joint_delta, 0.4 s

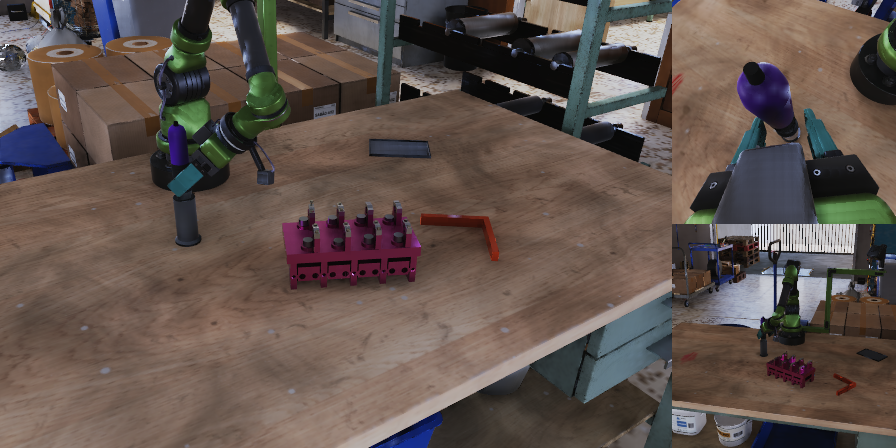R joints -14 24 -16 115 -54 93 119, 263 -107 127, -52 -50 -70, -70 72 0, 56. Camera 1270 -463 631, -72 49 -49, 55 84 2

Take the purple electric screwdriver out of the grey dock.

R503500499509502488506500
